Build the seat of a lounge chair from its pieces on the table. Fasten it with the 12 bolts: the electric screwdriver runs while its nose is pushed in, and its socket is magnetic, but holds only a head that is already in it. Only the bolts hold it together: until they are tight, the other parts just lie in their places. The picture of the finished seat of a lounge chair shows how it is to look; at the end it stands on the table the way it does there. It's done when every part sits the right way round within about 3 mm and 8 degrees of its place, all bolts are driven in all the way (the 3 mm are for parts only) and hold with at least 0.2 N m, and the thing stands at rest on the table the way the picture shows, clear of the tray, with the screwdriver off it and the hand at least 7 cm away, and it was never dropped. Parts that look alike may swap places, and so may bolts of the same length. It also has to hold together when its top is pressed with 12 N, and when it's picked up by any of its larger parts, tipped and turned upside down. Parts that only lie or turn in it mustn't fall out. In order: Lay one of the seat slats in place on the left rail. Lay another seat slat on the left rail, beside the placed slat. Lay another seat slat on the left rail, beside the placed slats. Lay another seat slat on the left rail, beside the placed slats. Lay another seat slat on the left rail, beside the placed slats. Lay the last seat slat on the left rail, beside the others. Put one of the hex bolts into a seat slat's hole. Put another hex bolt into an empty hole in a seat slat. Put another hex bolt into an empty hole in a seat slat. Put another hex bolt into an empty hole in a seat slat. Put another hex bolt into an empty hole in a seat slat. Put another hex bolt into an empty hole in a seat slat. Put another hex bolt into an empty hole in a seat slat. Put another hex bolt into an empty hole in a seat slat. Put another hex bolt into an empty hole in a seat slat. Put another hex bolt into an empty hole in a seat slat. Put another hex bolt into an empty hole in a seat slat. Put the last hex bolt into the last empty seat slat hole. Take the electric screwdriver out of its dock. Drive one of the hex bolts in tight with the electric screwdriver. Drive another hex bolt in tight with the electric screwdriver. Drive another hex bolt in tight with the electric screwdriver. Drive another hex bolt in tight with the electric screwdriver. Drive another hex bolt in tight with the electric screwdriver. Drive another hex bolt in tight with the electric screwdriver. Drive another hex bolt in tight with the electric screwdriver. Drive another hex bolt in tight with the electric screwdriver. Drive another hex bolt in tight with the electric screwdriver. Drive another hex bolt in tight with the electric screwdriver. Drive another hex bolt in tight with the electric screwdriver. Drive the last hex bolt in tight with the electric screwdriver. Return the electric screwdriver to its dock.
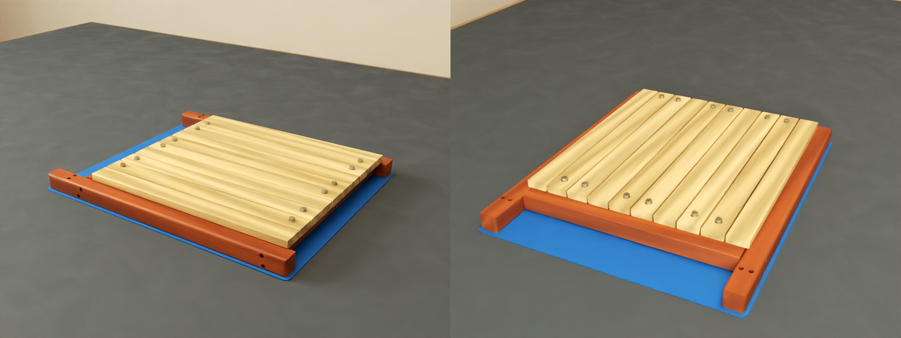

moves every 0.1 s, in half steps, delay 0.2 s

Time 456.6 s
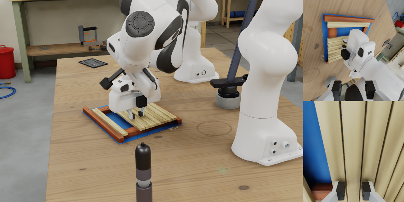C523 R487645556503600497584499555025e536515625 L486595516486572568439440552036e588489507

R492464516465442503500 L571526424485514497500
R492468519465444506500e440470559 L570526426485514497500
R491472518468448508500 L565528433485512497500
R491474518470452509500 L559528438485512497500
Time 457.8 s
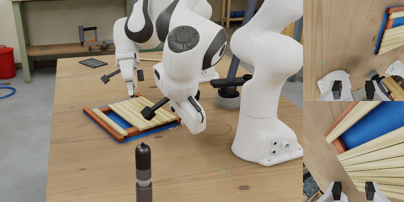C523 R483628565512582445500556583036e512503653 L521609478501588548453458578036e598490508

R490476520464462526500 L537530417486510500500
R490474522460460531500 L534532408484512502500
R488472526457460536500 L528532402483514501500
R487474527456462538500 L523530398483514501500
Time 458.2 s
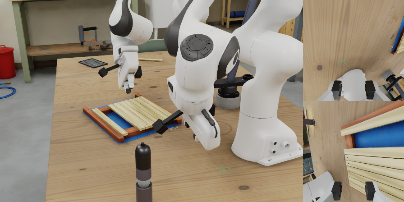C523 R481624568515570430468570564036e512501660 L530614463504591540460465584036e593489505

R488472526456466543500 L517530394482512502500
R486470525454470544500 L512530393483512503500
R488468526454474544500 L505532393483514503500
R487470527453476546500 L498532394483514503500
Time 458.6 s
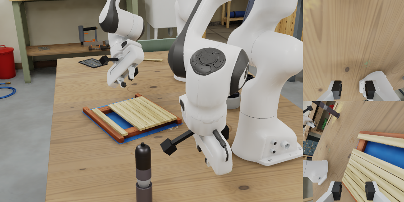C523 R479618574518551416434570528036e514498666 L535621443506595530469473591036e582490497

R485470526454480549500 L492532395482512505500
R484472528454484549500 L490530395482512505500
R484470528454488549500 L490532395482512505500
R487472527454490549500 L491534396482512505500
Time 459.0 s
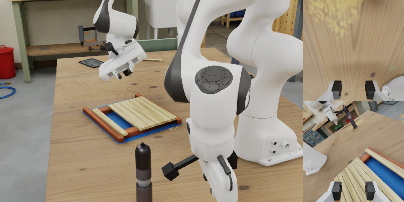C523 R476612579520529406411545495036e513498670 L535627421506598519479482596036e568493487

R492478523462494540500 L494538396484512506500
R494484517471498529500 L493540397483514508500
R497490508483498515500 L494546415484512506500
R498496503 L494550436487510506500
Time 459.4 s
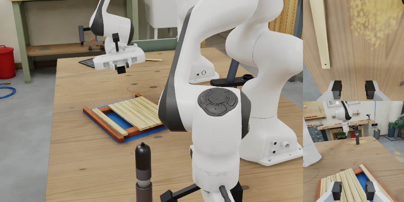C523 R473606584520506402402508480036e508499674 L534634400504600508488492599036e557501475

L495546463492506505500
L498532484
L498516496496500502500
L498506499
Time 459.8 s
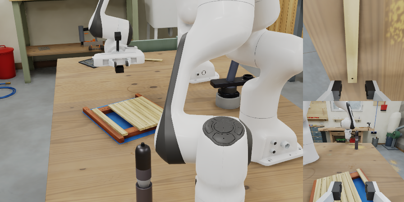C523 R473605585521501402402500479036e506500675 L533643386501600501496499600036e551510465

hold
hold
hold
hold
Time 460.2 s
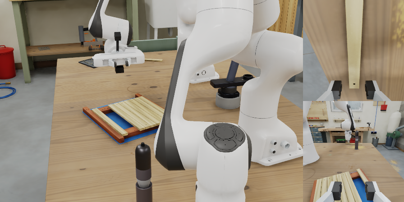C523 R473605585521500402402500479036e506500675 L533645386500600499496501600036e550511464

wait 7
L500504500
L500508500
L502518501
L501526503500498500500
L501530503
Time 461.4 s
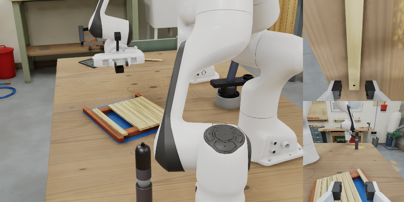C523 R473605585521500402402500479036e506500675 L533646386500600499496501600036e550511463

L499526502
L501520498
L500512500
L500504500
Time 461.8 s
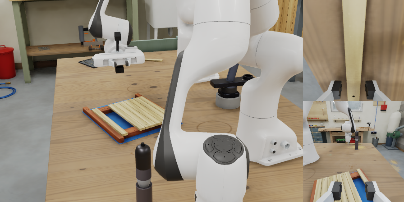C523 R473605585521500402402500479036e506500675 L533652386500600499495501600036e549515460

hold
hold
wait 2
L500500500500500500464e508498495
hold
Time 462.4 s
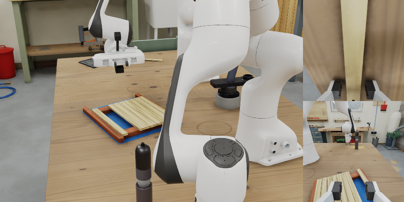C523 R473605585521500402402500479036e506500675 L533653386500600499495501600036e548516459

hold
hold
hold
hold
